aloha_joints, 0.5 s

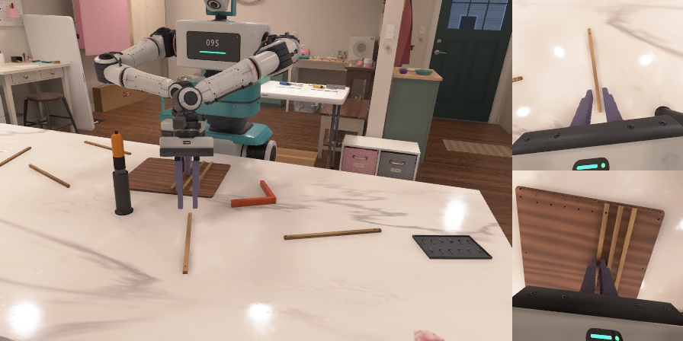R joints 77 12 -95 94 -104 83 -105, 400 8 25, 0 0 -100, -15 99 0, 9. L joints 91 11 -116 51 -93 63 70, 677 159 60, 31 14 -94, 41 -91 0, 24. Torso joints 334. Base. Camera 1454 561 495, -89 -26 -37, -30 95 4
[1.589, 0.189, -2.018, 0.898, -1.616, 1.096, 1.214, 0.19, 1.336, 0.208, -1.664, 1.642, -1.808, 1.446, -1.837, 0.07, 0.334, 0.000, 0.000, 0.000]

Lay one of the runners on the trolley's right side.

[1.589, 0.188, -2.017, 0.896, -1.616, 1.096, 1.213, 0.19, 1.328, 0.205, -1.671, 1.637, -1.817, 1.438, -1.837, 0.18, 0.334, 0.000, 0.000, 0.000]
